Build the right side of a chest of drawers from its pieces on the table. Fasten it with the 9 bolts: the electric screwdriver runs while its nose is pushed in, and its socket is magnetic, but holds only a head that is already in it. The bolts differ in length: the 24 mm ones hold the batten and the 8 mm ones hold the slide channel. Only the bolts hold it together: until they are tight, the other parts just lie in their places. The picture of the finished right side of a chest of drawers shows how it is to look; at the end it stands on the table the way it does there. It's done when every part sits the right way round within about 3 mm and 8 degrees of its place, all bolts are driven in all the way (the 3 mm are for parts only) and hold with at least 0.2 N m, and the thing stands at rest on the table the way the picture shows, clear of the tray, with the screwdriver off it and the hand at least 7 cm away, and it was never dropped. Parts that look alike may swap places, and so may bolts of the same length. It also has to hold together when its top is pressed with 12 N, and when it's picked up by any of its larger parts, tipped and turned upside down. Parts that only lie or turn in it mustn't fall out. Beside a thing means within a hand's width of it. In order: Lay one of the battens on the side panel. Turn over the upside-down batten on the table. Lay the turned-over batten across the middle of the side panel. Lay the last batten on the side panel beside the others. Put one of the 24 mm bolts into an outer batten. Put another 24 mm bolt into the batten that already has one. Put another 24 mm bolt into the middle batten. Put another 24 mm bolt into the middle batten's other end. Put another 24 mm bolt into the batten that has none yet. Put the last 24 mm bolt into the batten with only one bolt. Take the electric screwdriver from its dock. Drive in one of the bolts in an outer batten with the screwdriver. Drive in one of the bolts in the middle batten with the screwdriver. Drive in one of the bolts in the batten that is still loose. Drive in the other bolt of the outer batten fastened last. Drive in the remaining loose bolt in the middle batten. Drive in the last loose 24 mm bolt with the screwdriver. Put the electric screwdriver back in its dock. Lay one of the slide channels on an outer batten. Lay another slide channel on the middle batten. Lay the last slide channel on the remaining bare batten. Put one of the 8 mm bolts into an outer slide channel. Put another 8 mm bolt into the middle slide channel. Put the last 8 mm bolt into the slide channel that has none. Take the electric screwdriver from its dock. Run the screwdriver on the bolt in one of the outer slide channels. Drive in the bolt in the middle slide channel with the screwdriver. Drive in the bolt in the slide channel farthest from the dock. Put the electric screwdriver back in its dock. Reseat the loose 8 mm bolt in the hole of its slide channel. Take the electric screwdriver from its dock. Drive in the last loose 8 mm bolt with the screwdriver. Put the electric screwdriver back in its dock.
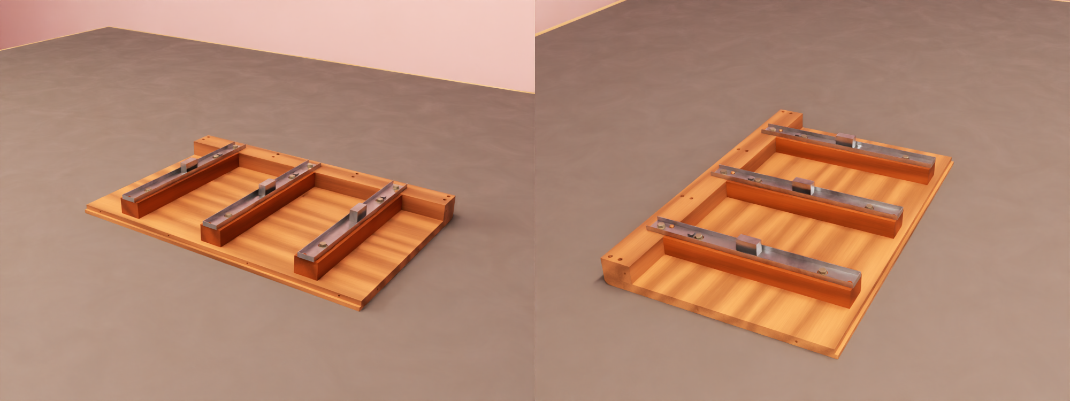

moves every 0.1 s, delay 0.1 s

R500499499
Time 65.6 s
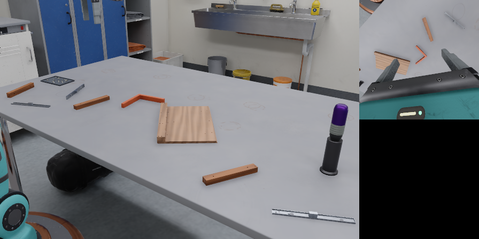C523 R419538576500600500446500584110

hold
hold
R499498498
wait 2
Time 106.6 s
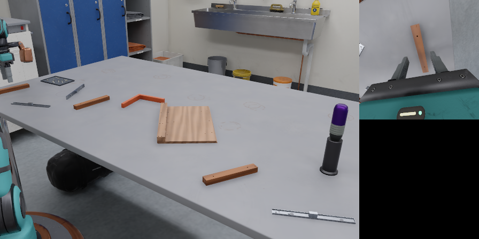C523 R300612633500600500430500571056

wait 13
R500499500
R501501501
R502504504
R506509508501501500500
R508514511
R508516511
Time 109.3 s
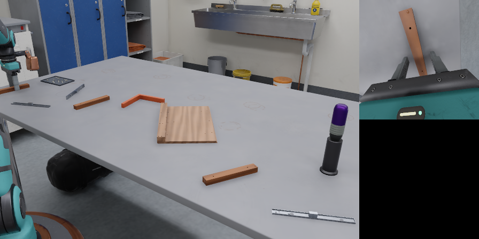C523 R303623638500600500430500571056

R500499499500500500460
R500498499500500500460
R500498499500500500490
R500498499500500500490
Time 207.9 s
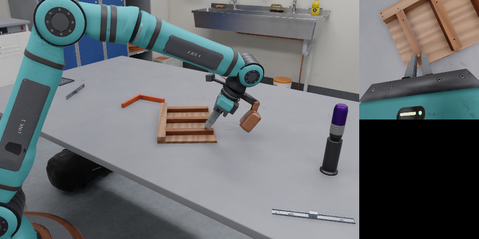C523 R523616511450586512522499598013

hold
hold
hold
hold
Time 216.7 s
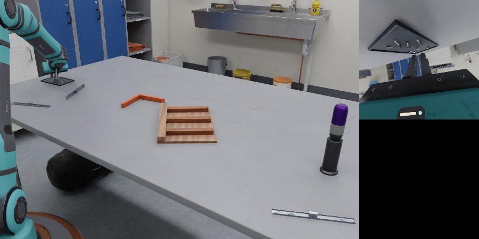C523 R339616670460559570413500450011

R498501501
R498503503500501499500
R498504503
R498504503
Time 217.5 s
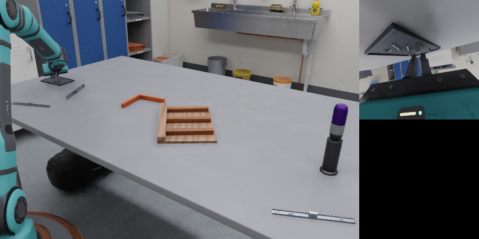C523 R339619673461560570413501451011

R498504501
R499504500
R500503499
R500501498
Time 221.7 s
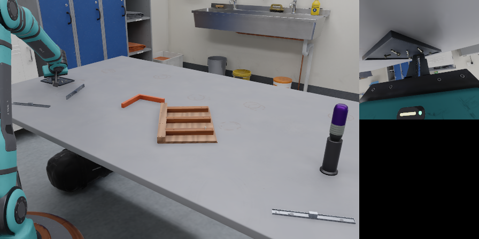C523 R338621673461560570413500451006

R519476480496500496500
R528483469494499494500
R537491461492499493500
R541495457491499492500
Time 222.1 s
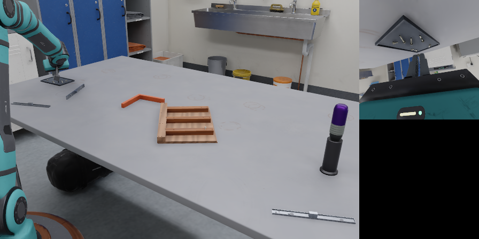C523 R343613668463564568413502451006

R543497455491499491500
R544498454490499491500
R545497454490499491500
R545497454490499491500
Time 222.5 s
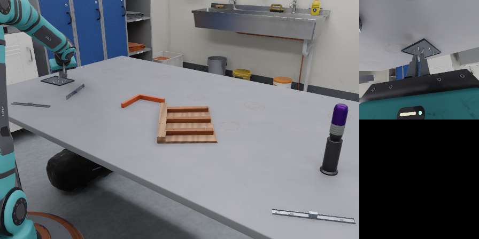C523 R358612653469573560414505449006

R545495454490498491500
R544494454490498491500
R545495454490498491500
R546496454490498491500
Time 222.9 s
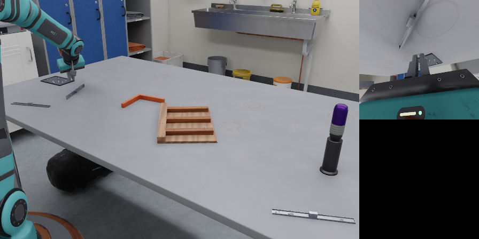C523 R373611637475583551416508447006

R546497454490498491500
R545496453490498491500
R544496453490499491500
R543496453490499491500
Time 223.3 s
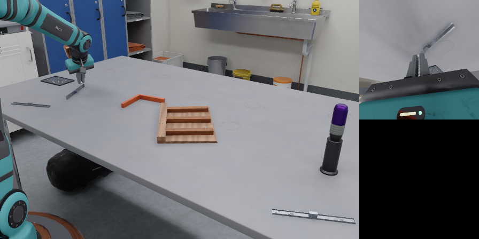C523 R389611621483590540418510444006

R543497454490498491500
R544497454490498492500
R543497453490498492500
R543497453489498492500
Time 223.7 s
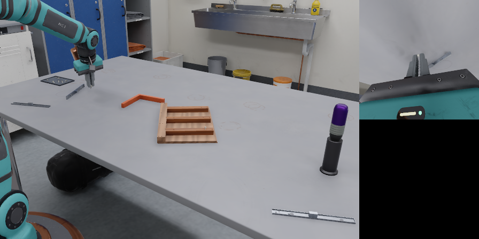C523 R404610605492595530420512441006

R544497452489498492500
R545498452489498492500
R546499452490498492500
R545498452490498492500
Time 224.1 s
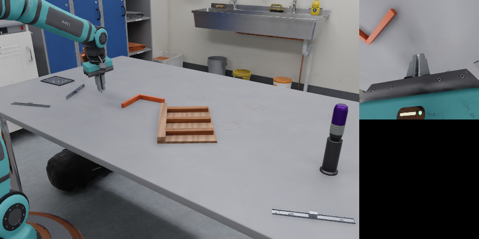C523 R420609589500598517422511438006

R545497453489498492500
R545496454489498492500
R545496454489498492500
R545496454489498492500
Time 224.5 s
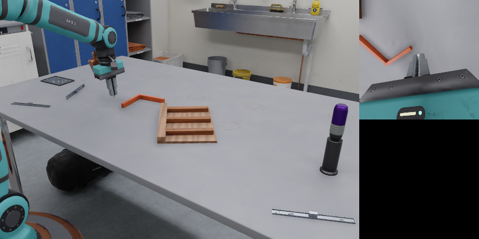C523 R435609573509599506425510435006

R544496453489498492500
R544497453489498492500
R543498453489498493500
R543499453489498493500
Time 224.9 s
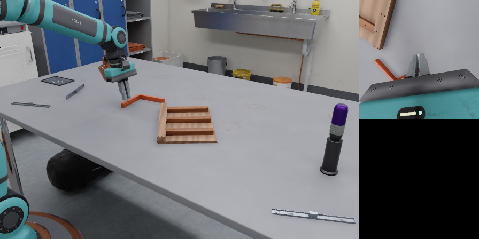C523 R451608557517598493427508432006

R543498454489498493500
R544497454489498493500
R545497455489498493500
R546497454489498493500
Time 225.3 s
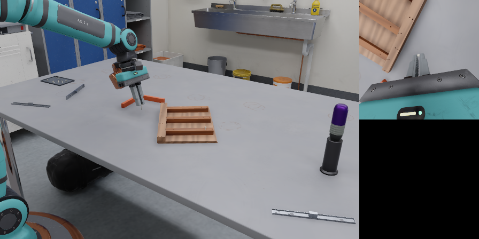C523 R464608542524595483429505430006

R546497454489497493500
R544496456489498493500
R540498460490498493500
R533501467491499494500
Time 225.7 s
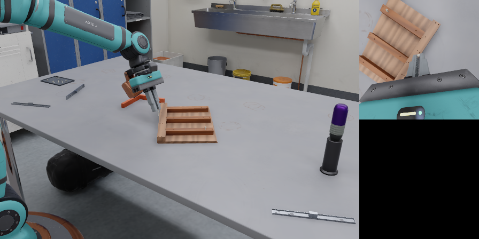C523 R481607525533590470431501427006

R521508477
R511512487497499498500
R503513495
R501509499
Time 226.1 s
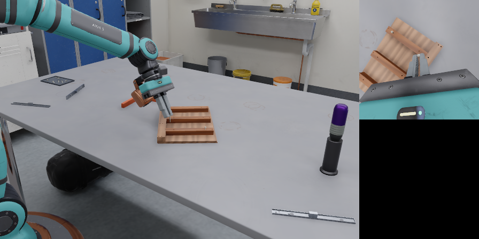C523 R490609515538585464432499427006

hold
R500501500
hold
hold
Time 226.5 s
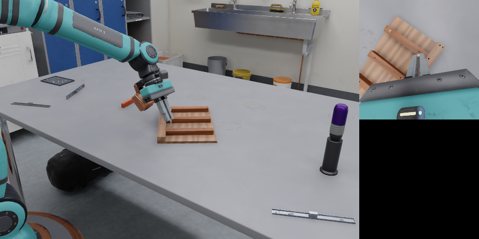C523 R491612515538585464432499426006

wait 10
R501499498
R502500497500500501500
R504500495
R504501495
R504501495
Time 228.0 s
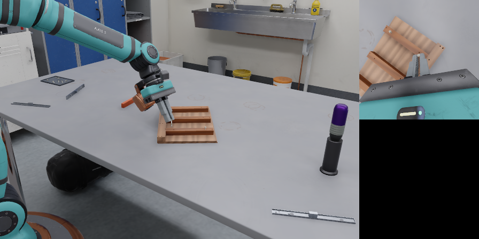C523 R492612514537585464432498426006

R503502496
R502502497
R501502498
R500502499
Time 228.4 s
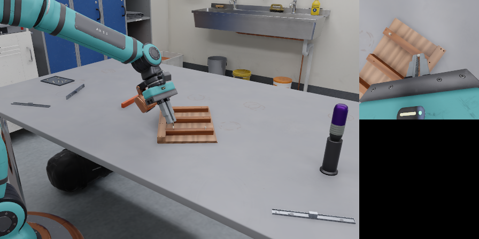C523 R493613513537585464432498426006

R499502499
hold
R499501499
hold
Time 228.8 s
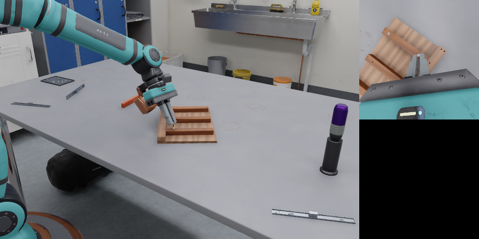C523 R493614513537585464432498426006

R500501500
R500501500
R500502500
R500502499
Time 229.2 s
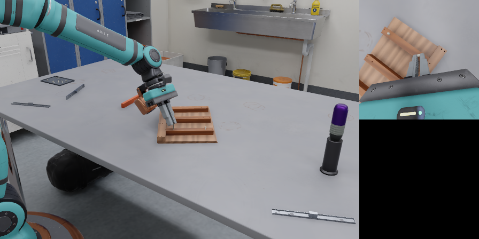C523 R493615513537585464432498426006

R499502499
hold
R499501500
hold
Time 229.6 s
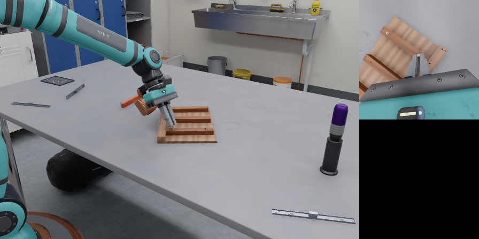C523 R493616513537585464432498426006

hold
hold
R500498499500500500515
R500498499500500500507
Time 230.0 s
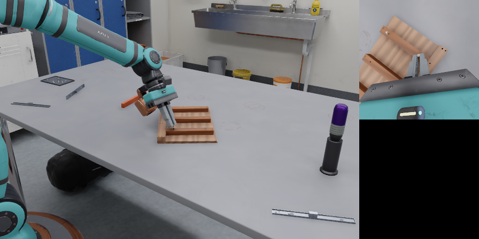C523 R493616513537585464432498426006

hold
hold
hold
hold
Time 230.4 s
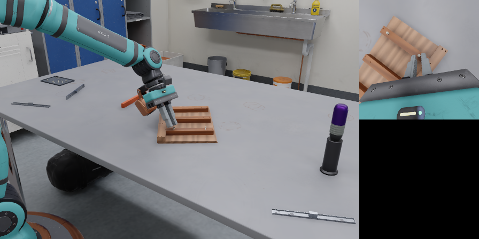C523 R493616513537585464432498426013

hold
hold
hold
hold
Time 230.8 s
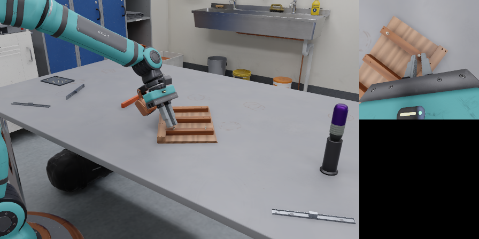C523 R493616513537585464432498426013

hold
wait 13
R499496500
R499492500
R498482501
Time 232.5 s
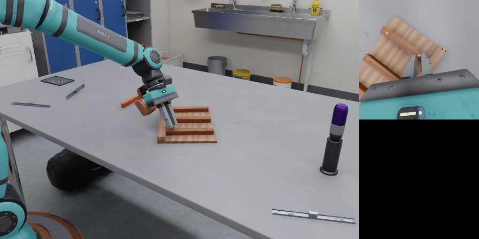C523 R493616513537585464432498426013

R497472502501500500500
R489470509503501501500
R479477518505501502500
R468487529507502504500
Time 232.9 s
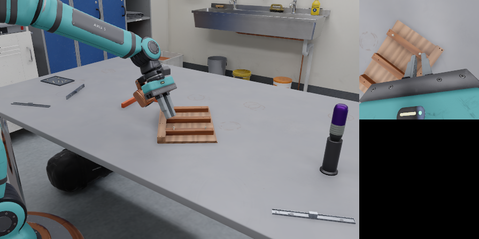C523 R491607515537586465432499427013

R462495537509502504500
R457499541510502505500
R454501543511502506503
R452501544511503506500
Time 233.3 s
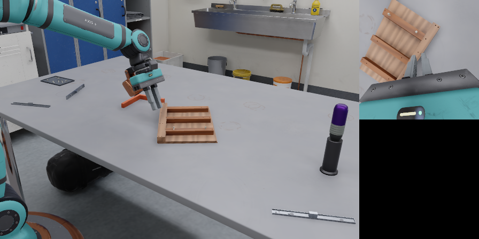C523 R480605526533590472431503428013

R452502544512503506500
R452502544512503506495
R453502543512502506500
R453501544511502507500
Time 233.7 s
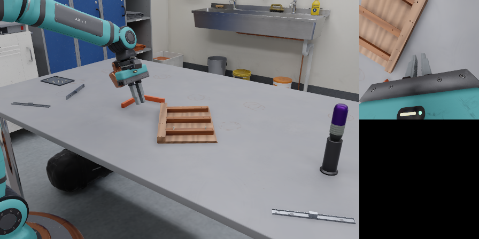C523 R462606543525596485428508431011

R453501545511502507500
R453500545511503507500
R453501544511503507500
R453500543512503507500
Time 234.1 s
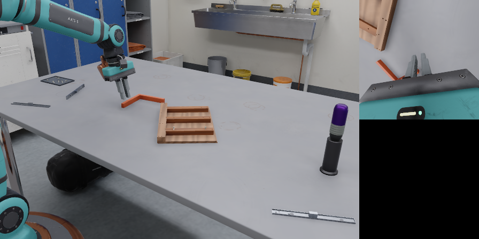C523 R446606559518598497425511435011

R454500542512502507500
R454500542511502507500
R453501542511503507500
R453502543511503507500
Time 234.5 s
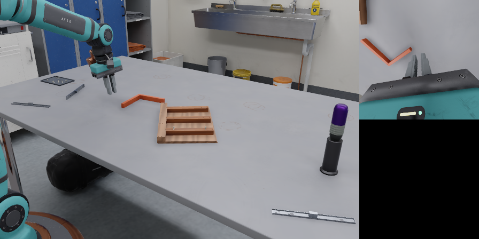C523 R431606574510599509422514438011

R453503543511503507500
R454503544511502508500
R454503544511502508500
R453502544511502508500
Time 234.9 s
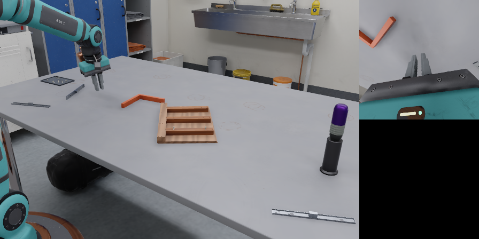C523 R415608589503598521419515443011

R453501542511503508500
R452501542511503508500
R453501543511503508500
R453501543511502508500
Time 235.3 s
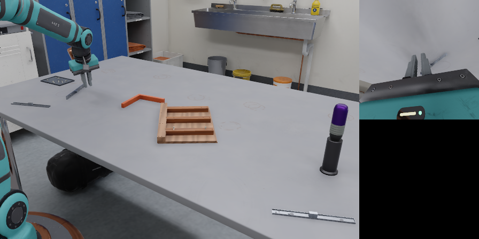C523 R401608603496595531417514447011

R454501543510502508500
R455502541510502508500
R456502541510502508500
R455501542511502508500
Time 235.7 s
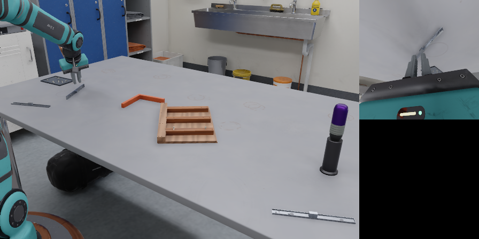C523 R383609620488589544414512451011

R454499543511502508500
R454498543511502508500
R454499543510502508500
R455499543510502509500
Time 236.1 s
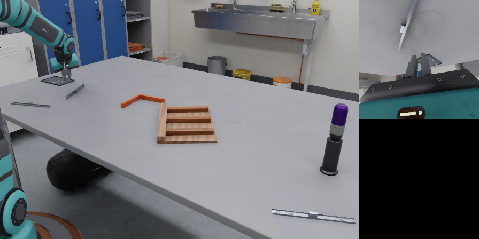C523 R367609635482582554412510454011

R454500544510502509500
R454500543510502509500
R454501543510502509500
R454502543510502509500
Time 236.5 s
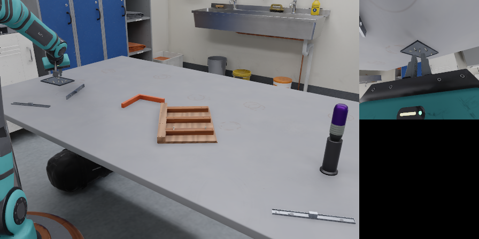C523 R353610648476574562410507457011

R454502544510502508500
R459502541509501508500
R465504534508501507500
R475507523506501505500
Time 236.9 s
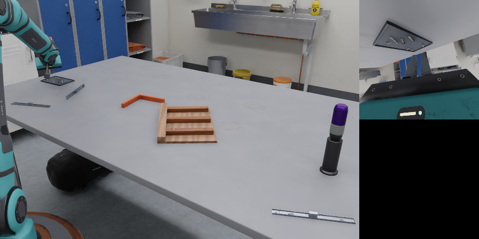C523 R336611665470563571409502459011

R484513512
R493513505
R498511501
R500506499
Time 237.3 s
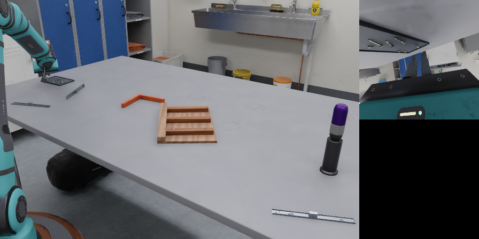C523 R331615670468560574408500460011

hold
hold
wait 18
R499499500
R499501501
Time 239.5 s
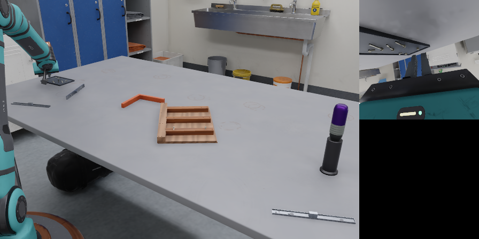C523 R331616670468559574408500460011

R498503502
R498504502501501500500
R498504502
R498504502
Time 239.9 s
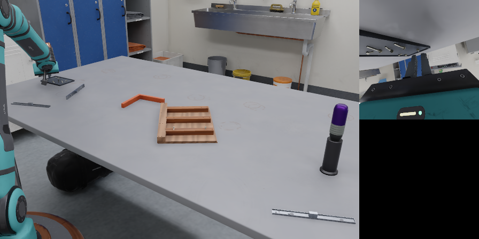C523 R330618671469559574408501461011

R499504503500501501500
R498505503
R499504502
R499503500
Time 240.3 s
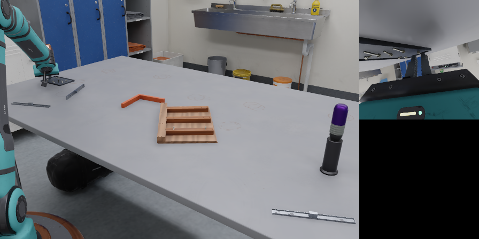C523 R330620672469559575408500462011

R500501499
R500501498
hold
hold
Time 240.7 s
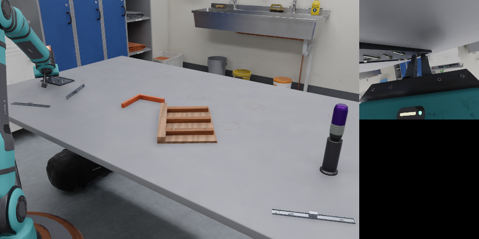C523 R330621672469559575408500462011

R500499499
R500499499500500500489
hold
hold
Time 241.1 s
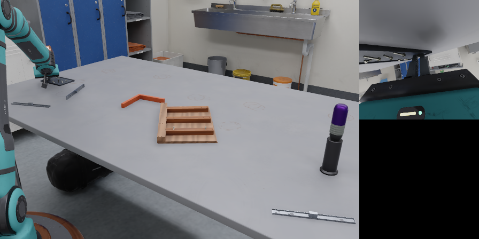C523 R330622672469559575408500462006

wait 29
R499496499
R499492499
R501485498500500499500
R505476495499500499500
R514474489497500499500
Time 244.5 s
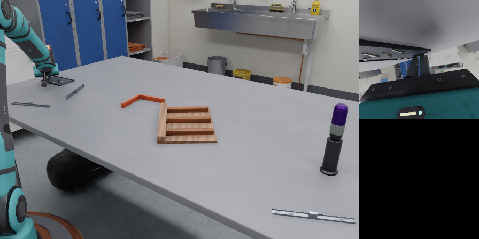C523 R330620672469559574408500462006

R527478481495500498500
R539487474492500497500
R548492468490500496500
R551496465489501496500
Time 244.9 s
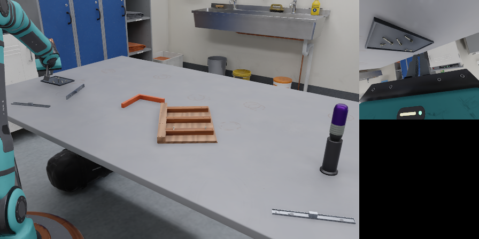C523 R338613667470563571408500462006

R552496464489501496500
R551497464489501496500
R551497464488500496500
R551497464488500495500
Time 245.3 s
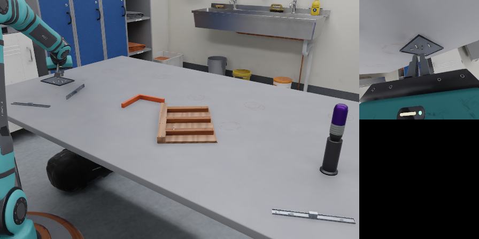C523 R353612657473572564407499462006

R552496463488501495500
R553496462489501495500
R553496462489501496500
R553497462489501496500
